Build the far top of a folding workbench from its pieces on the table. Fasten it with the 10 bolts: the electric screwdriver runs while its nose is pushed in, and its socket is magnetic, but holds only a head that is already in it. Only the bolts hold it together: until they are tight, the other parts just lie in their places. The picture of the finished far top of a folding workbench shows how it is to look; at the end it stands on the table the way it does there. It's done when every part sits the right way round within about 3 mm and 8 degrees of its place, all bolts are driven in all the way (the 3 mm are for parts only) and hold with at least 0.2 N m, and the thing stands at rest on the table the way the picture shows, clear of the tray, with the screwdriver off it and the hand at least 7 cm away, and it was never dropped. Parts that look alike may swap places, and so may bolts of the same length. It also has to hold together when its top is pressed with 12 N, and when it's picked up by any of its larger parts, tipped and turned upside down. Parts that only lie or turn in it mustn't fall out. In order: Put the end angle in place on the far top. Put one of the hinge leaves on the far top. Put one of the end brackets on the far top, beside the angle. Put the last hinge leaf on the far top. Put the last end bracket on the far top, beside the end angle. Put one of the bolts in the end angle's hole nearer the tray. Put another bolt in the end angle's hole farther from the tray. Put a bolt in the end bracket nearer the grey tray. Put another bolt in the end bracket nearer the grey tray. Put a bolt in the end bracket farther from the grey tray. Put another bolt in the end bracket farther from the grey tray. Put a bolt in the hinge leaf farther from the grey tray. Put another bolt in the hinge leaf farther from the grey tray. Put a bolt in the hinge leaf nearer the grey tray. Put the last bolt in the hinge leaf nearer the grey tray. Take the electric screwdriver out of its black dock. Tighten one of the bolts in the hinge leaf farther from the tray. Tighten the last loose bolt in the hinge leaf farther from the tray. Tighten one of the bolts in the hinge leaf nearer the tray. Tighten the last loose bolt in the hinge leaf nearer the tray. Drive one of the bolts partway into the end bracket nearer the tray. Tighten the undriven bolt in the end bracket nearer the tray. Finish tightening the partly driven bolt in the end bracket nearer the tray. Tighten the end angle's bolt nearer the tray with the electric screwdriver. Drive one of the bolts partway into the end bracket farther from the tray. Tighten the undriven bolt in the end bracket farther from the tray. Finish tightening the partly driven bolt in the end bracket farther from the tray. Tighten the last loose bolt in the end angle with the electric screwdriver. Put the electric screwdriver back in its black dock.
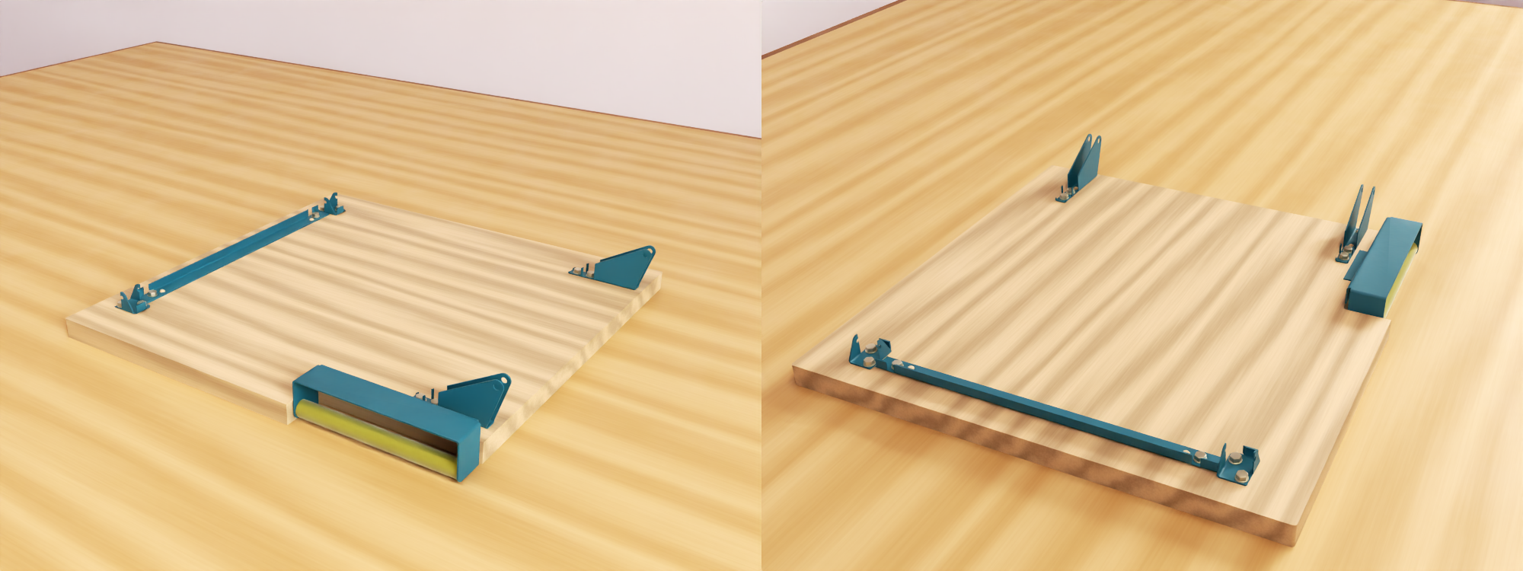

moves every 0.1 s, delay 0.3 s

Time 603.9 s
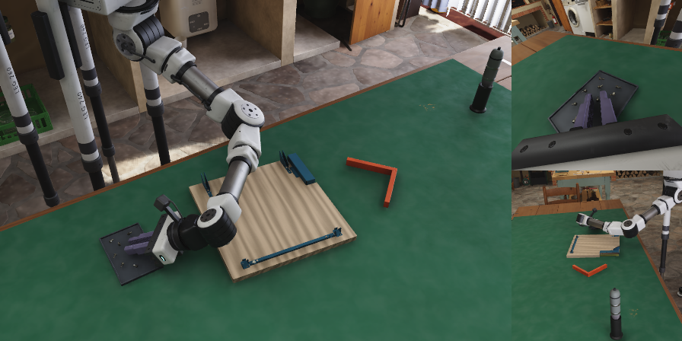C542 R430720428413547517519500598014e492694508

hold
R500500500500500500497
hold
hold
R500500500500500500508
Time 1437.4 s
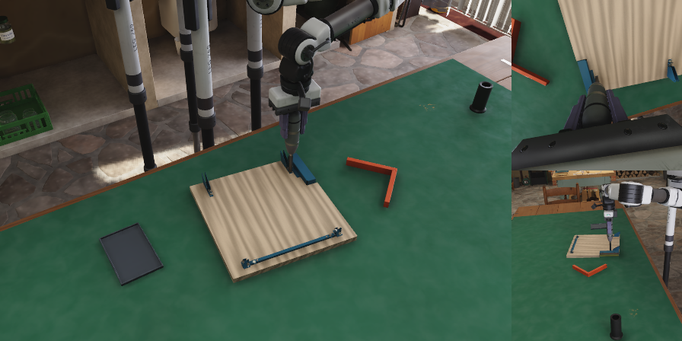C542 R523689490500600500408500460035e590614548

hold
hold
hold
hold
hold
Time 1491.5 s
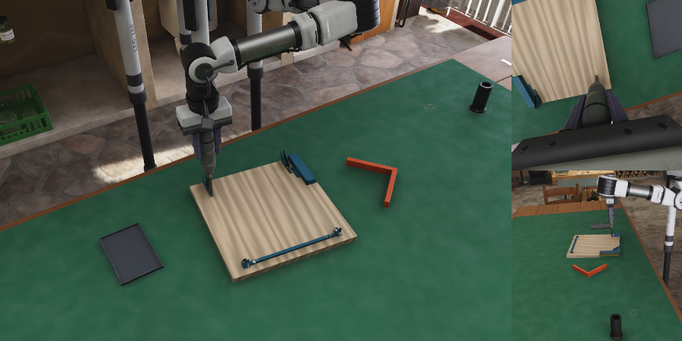C542 R473687469500600500408500460035e555617506

R500500500
R500500500
R500500500
R500500500
hold
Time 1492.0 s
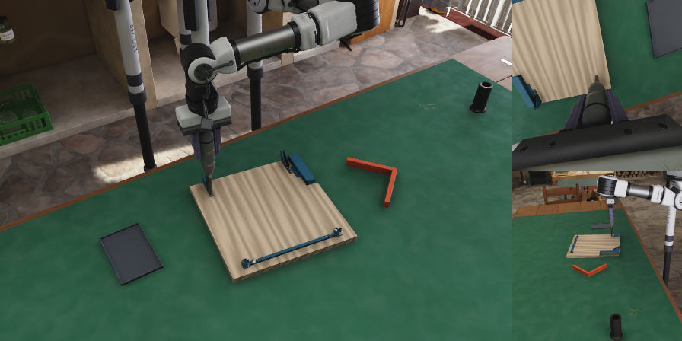C542 R473687469500600500408500461035e555617505

hold
hold
hold
hold
hold
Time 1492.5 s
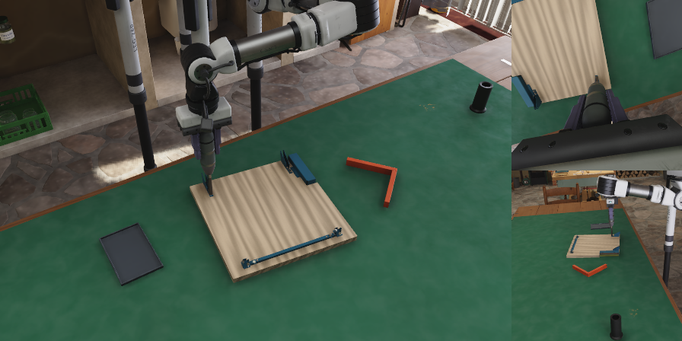C542 R473687469500600500408500460035e555617505

hold
hold
hold
hold
hold
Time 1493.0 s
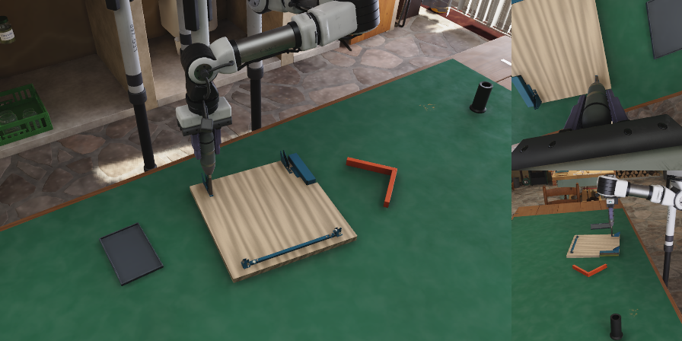C542 R473687469500600500408500460035e555617505

hold
R500499501
hold
hold
R500499501
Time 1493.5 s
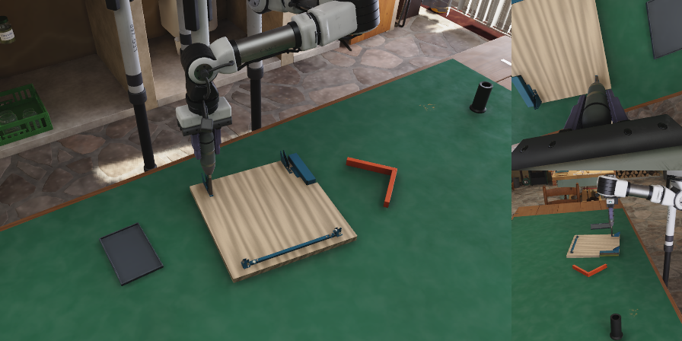C542 R473687469500600500408500460035e555617505

hold
hold
R500499500501500500500
hold
hold
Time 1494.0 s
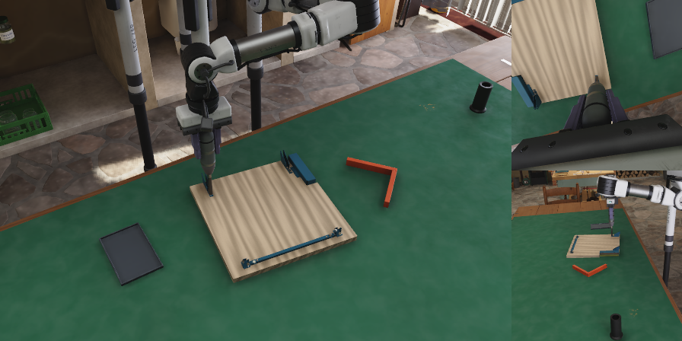C542 R473687469500600499408500461035e555617506

R500499501
hold
hold
hold
R500500500
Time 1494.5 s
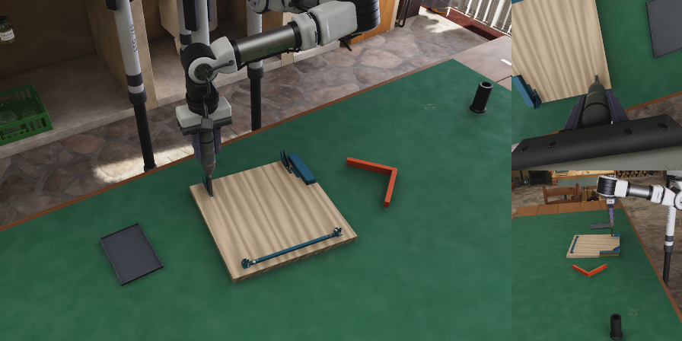C542 R473687469500600499408500461035e555617506

R500502500
R500505501
R500507501
R500507501
R500507501
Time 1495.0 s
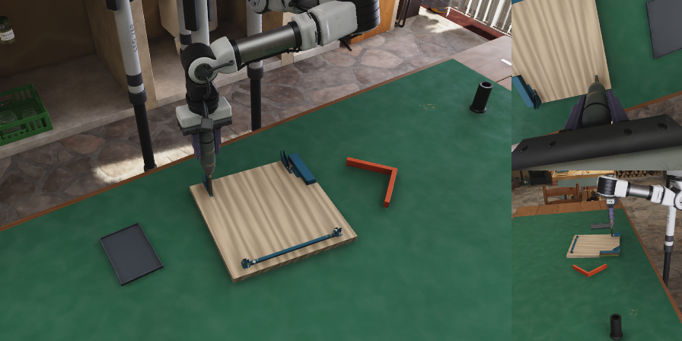C542 R473687469500600499408500461035e555617505

R500507501
hold
hold
hold
hold
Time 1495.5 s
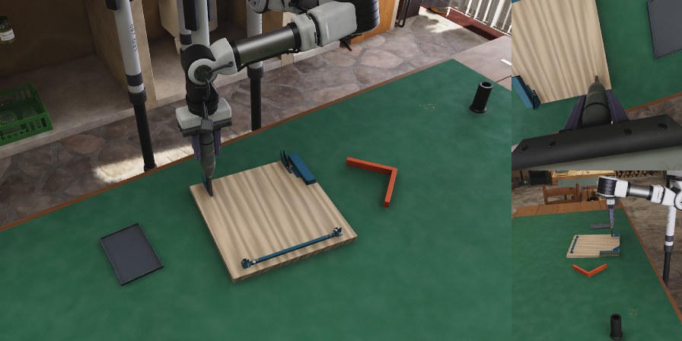C542 R473688469500600499408500460035e555617505

hold
hold
hold
hold
hold
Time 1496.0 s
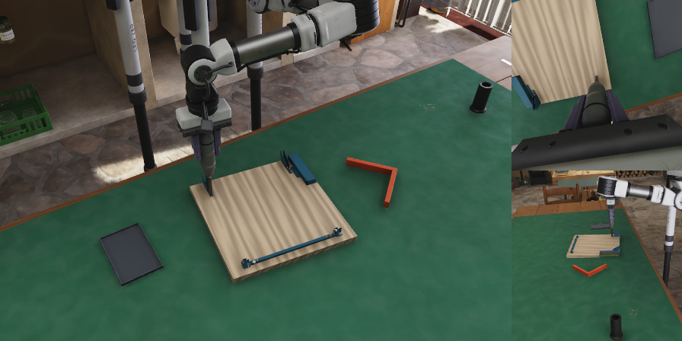C542 R473689469500600499408500460035e554617505

hold
hold
hold
hold
hold
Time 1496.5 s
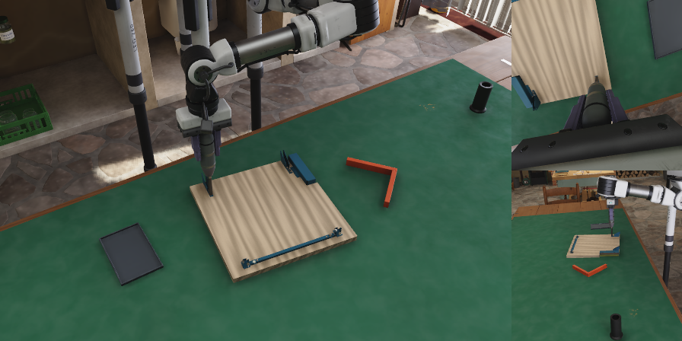C542 R473689469500600499408500460035e554617505

hold
hold
hold
hold
hold
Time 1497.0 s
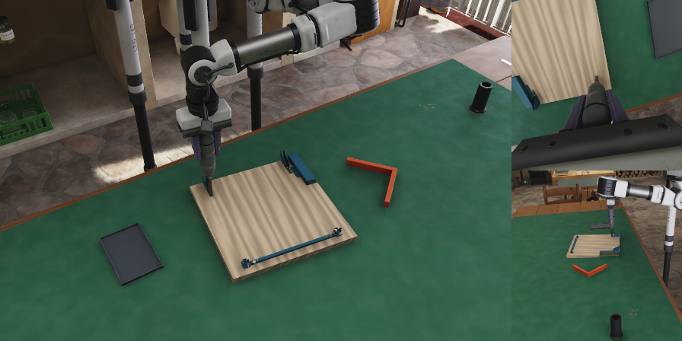C542 R473689469500600499408500460035e554617505

hold
hold
hold
R500504501
hold
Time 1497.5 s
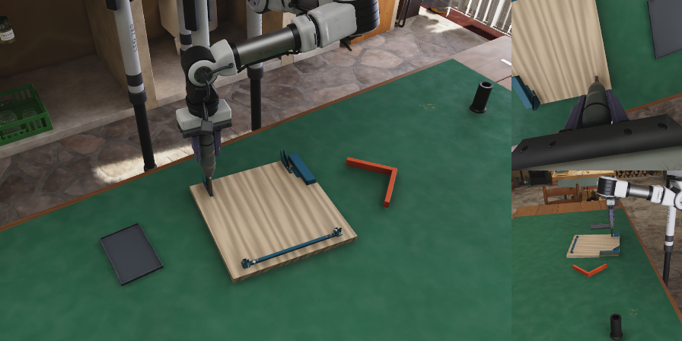C542 R473689469500600499408500460035e555617505

hold
hold
hold
hold
hold
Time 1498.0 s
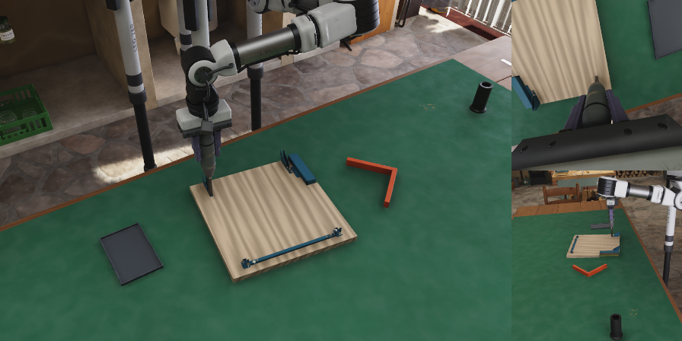C542 R473689469500600499408500460035e555617505

hold
hold
hold
hold
hold
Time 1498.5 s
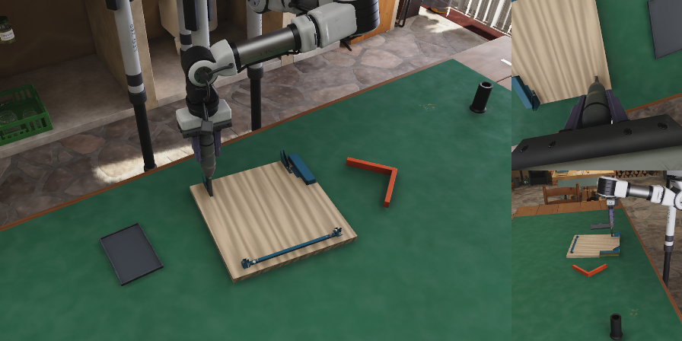C542 R473689469500600499408500460035e555617505

hold
hold
hold
R500501500
R500498500
R500497499
